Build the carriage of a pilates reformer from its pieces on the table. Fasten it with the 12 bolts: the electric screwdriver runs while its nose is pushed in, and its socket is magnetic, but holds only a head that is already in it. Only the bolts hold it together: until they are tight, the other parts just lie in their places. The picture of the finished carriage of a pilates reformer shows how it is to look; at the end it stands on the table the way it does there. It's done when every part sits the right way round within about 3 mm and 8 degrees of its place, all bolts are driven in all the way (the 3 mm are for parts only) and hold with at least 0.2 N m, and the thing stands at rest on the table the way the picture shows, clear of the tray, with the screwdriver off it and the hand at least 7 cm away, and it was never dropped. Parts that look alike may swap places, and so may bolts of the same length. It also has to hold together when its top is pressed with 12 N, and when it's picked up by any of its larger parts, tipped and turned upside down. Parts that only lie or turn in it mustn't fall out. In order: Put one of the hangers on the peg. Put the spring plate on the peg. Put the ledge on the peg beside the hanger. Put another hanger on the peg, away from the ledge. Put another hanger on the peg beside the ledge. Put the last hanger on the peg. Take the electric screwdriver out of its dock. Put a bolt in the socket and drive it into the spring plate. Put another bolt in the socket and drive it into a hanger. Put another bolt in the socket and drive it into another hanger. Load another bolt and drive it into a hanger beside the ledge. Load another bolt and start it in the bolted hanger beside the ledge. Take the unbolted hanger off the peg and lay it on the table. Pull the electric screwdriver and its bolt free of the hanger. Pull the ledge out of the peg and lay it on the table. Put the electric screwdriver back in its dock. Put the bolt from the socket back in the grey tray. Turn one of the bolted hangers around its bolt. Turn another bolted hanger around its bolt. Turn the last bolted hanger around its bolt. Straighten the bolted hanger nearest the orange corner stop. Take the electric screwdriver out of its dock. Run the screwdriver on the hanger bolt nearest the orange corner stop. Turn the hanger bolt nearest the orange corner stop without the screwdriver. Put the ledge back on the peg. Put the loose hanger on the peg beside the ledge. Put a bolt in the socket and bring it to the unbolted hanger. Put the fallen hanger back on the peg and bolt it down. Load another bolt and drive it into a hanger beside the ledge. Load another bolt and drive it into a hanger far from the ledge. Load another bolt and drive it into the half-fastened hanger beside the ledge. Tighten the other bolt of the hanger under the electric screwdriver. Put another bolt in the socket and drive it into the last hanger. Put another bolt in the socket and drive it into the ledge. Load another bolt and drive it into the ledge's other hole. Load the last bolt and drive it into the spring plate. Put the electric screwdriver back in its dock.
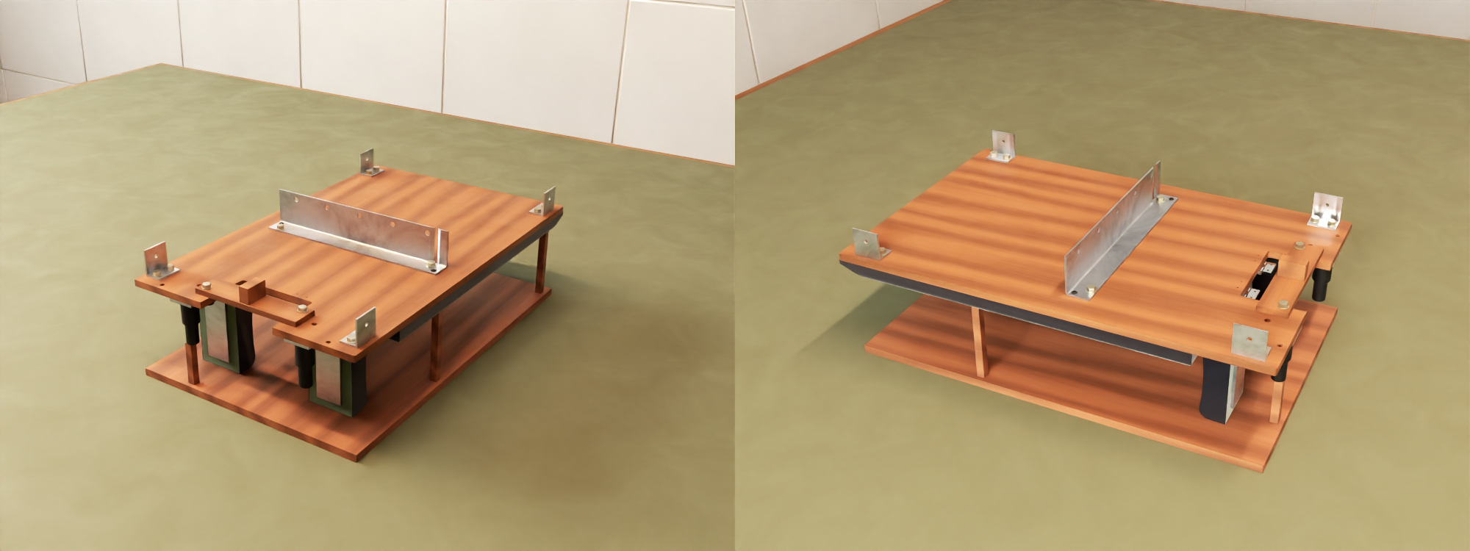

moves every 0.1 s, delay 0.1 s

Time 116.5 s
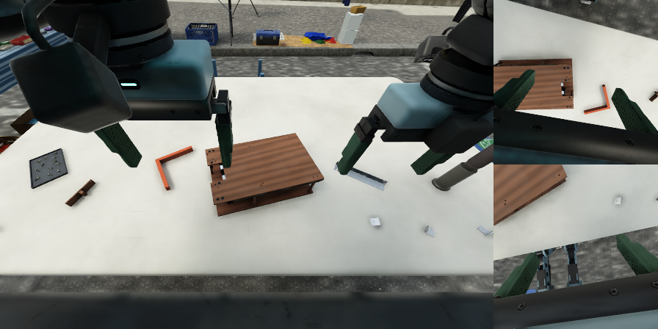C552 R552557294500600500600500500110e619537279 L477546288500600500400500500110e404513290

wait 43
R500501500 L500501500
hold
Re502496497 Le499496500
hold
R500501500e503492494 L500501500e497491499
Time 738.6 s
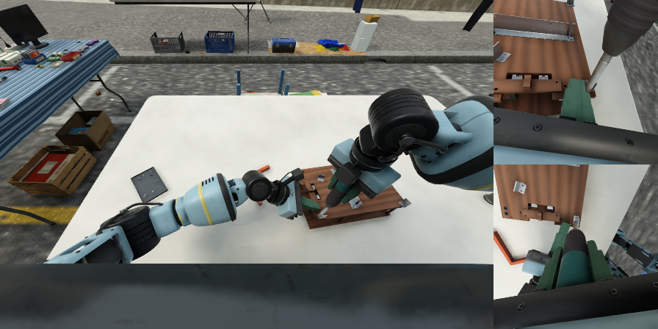C551 R557596308500600500549500413033e627557279 L556627313588547492491500400000e437601287

hold
hold
hold
hold
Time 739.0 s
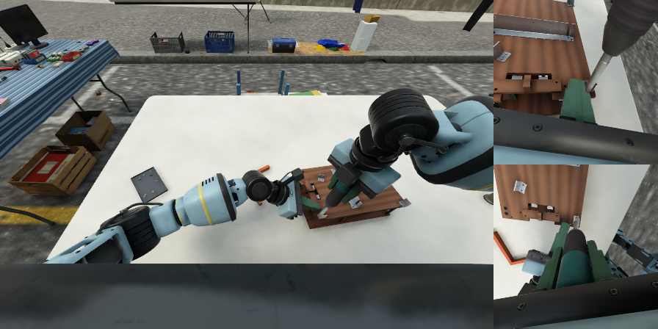C551 R557596308500600500549500413033e627557279 L556627313588547492491500400000e437601287

R500497500
R500495500
R499495500
hold
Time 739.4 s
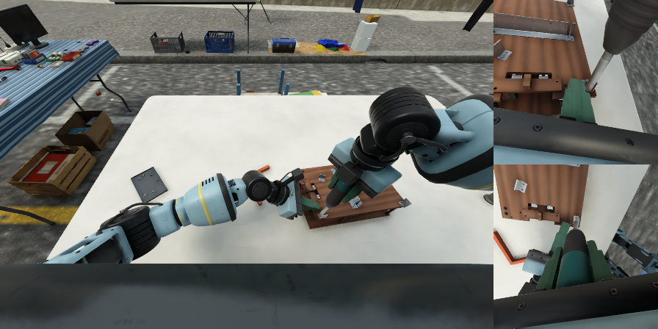C551 R557595308499600500549500413033e627556279 L556627313588547492491500400000e437601287

hold
hold
hold
hold
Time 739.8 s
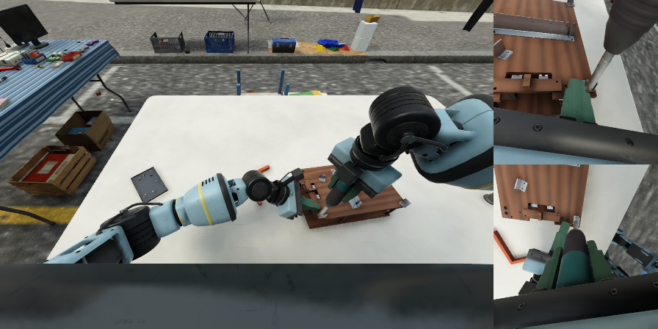C551 R557595308499600500549500413033e627556279 L556627313588547492491500400000e437601287

hold
hold
hold
hold
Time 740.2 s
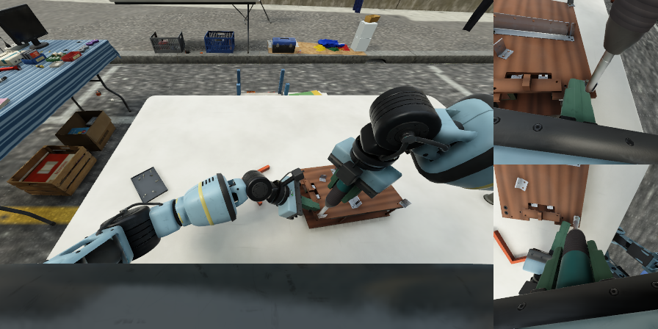C551 R557595308499600500549500413033e627556279 L556627313588547492491500400000e437601287

hold
R500500500
hold
R500500499
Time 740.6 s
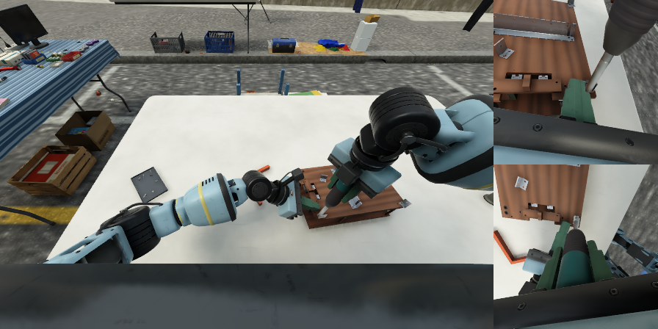C551 R557595308499600500549500413033e627557279 L556627313588547492491500400000e437601287

hold
R500499500
hold
hold
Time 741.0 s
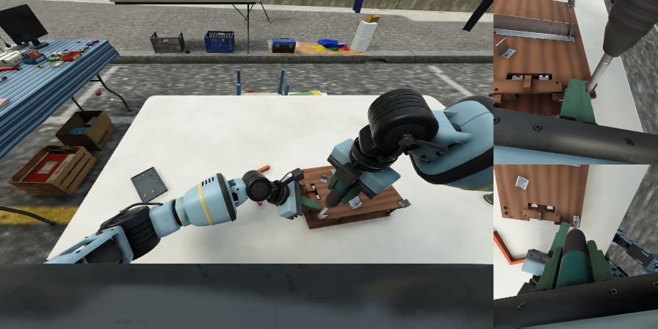C551 R557596308500600500549500413033e627557279 L556627313588547492491500400000e437601287

hold
hold
hold
hold
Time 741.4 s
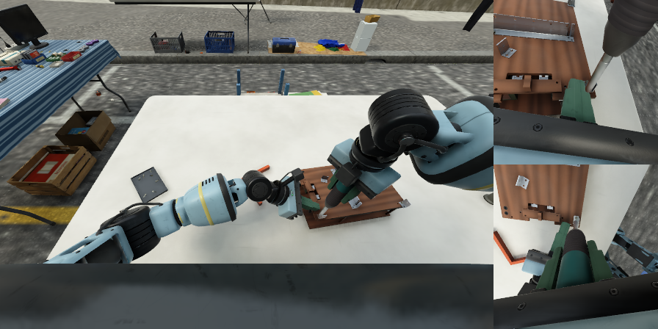C551 R557596308499600500549500413033e627557279 L556628313588547492491500400000e437601287

hold
hold
hold
hold
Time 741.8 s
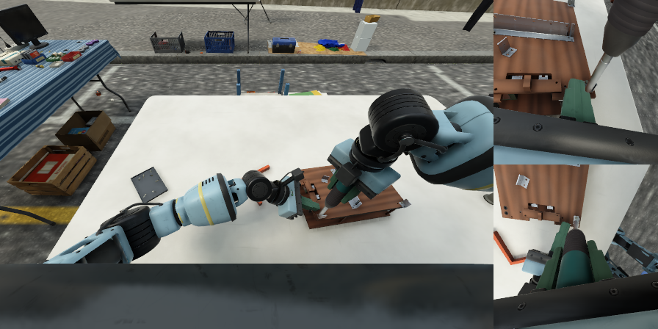C551 R557596308500600500549500413033e627557279 L556628313588547492491500400000e437601287

hold
hold
hold
hold
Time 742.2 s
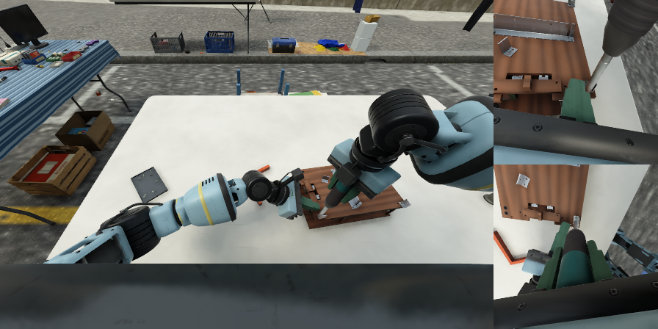C551 R557596308499600500549500413033e627557279 L556628313588547492491500400000e437601287

hold
hold
hold
hold
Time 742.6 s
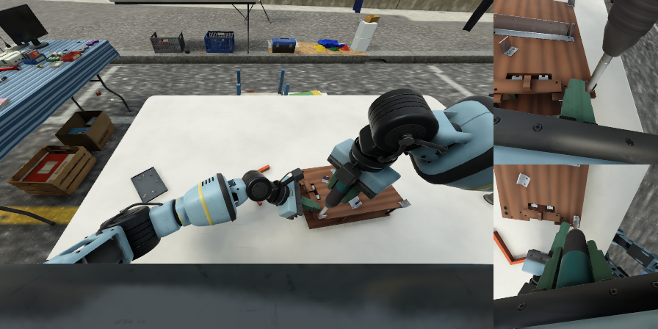C551 R557596308500600500549500413033e627557279 L556628313588547492491500400000e437601287

hold
hold
hold
hold
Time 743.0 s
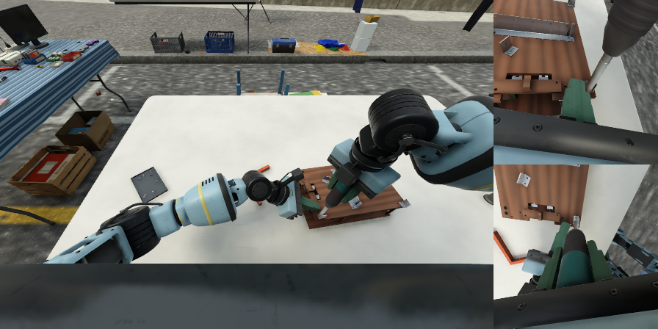C551 R557596308499600500549500413033e627557279 L556627313588547492491500400000e437601287

hold
hold
hold
hold
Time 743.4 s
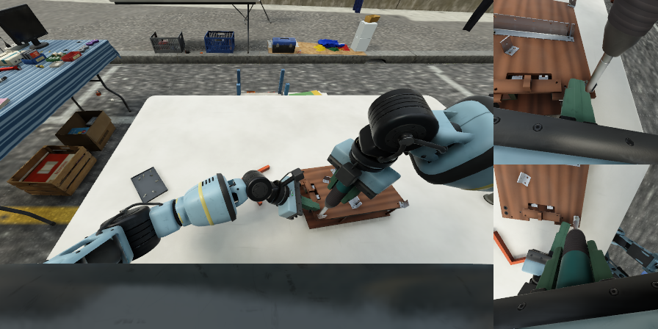C551 R557596308499600500549500413033e627557279 L556627313588547492491500400000e437601287

hold
hold
hold
hold
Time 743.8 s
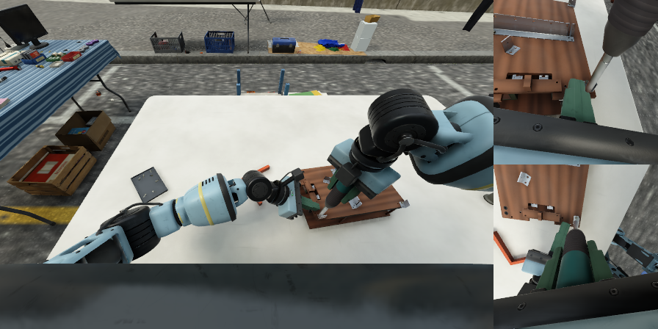C551 R557596308500600500549500413033e627557279 L556628313588547492491500400000e437601287

hold
hold
hold
hold
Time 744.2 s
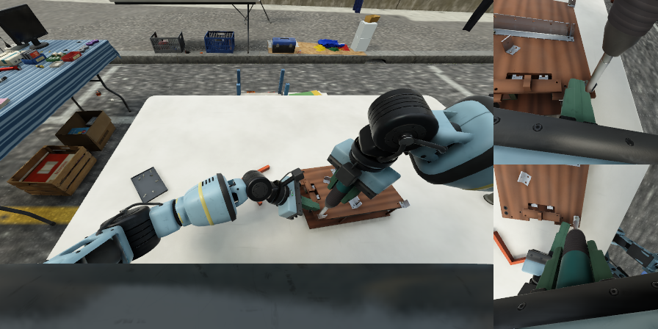C551 R557596308500600500549500413033e627557279 L556628313588547492491500400000e437601287

hold
hold
hold
hold
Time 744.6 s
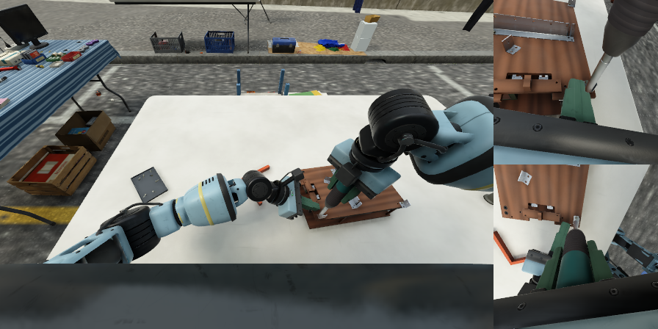C551 R557596308500600500549500413033e627557279 L556627313588547492491500400000e437601287

hold
hold
hold
hold
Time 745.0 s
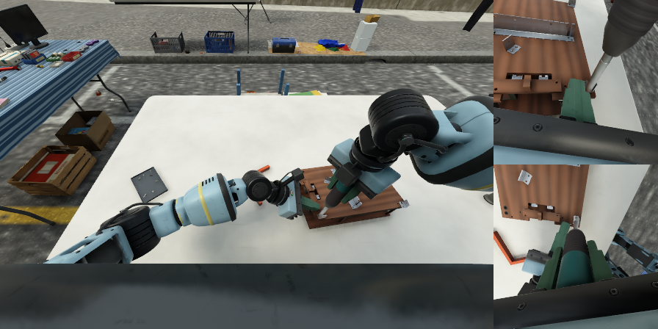C551 R557596308500600500549500413033e627557279 L556628313588547492491500400000e437601287

hold
hold
hold
hold
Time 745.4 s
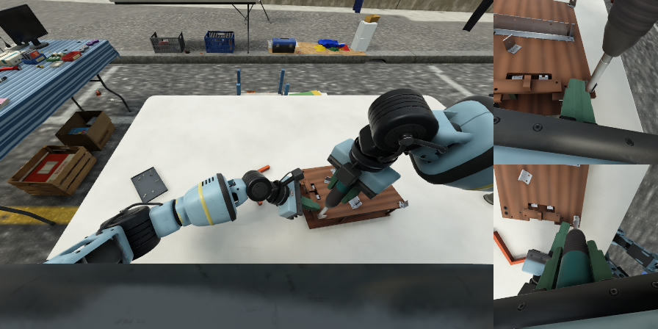C551 R557596308500600500549500413033e627557279 L556628313588547492491500400000e437601287

hold
hold
hold
hold
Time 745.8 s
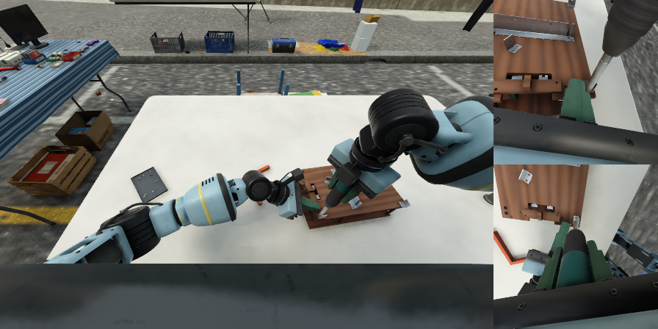C551 R557596308499600500549500413033e627557279 L556628313588547492491500400000e437601287

hold
hold
hold
hold
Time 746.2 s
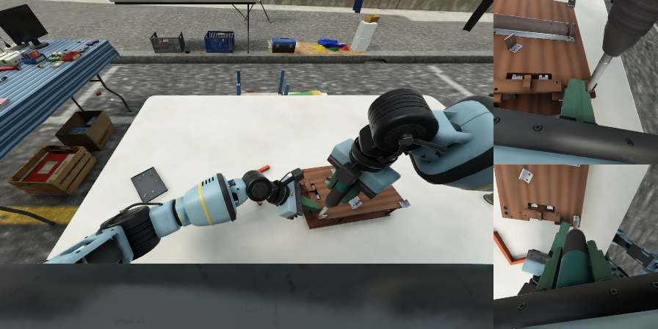C551 R557596308500600500549500413033e627557279 L556627313588547492491500400000e437601287

hold
hold
hold
hold
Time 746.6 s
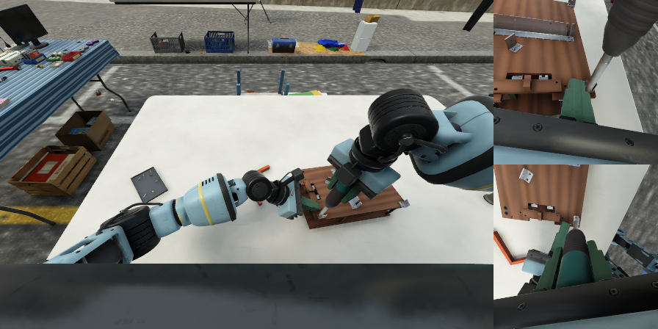C551 R557596308499600500549500413033e627557279 L556627313588547492491500400000e437601287

hold
hold
hold
hold
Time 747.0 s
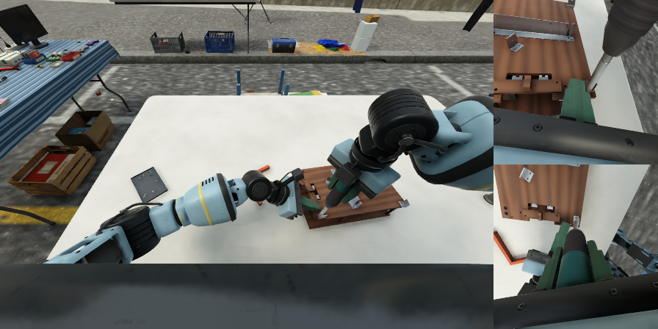C551 R557596308500600500549500413033e627557279 L556628313588547492491500400000e437601287

hold
hold
hold
hold
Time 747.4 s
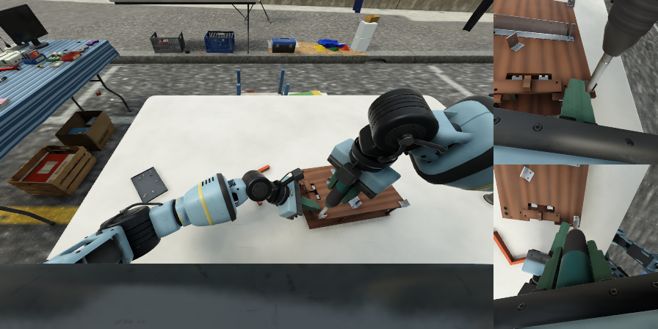C551 R557596308500600500549500413033e627557279 L556627313588547492491500400000e437601287

hold
hold
hold
hold
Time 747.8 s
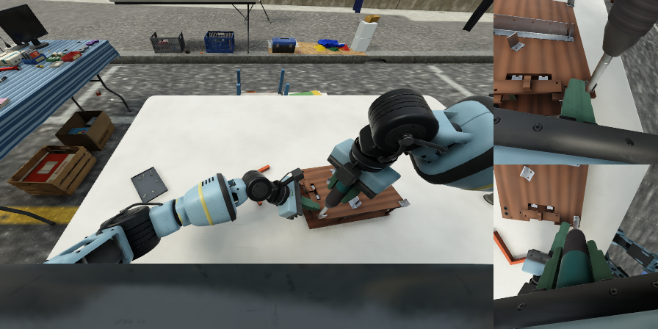C551 R557596308499600500549500413033e627557279 L556627313588547492491500400000e437601287

hold
hold
hold
hold
